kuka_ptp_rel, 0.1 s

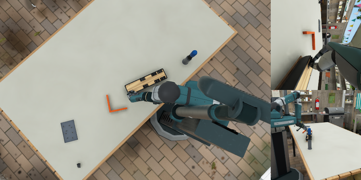R joints -107 61 125 -66 -52, -67 485 62, 31 62 -72, -82 55 12, 1, tips 15 35 124, 16 57 126, 6 44 66. Torso joints 710. Base. Camera -169 403 1386, 10 4 -99, 45 -89 1

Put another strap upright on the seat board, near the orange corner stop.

PTP_REL {A1 -0.08, A2 -1.02, A3 0.64, A4 0.38, A5 0.04}
GRIP(11.8)
SET_middle({middle_x 0.1, middle_y 0.1, middle_z 1.3})
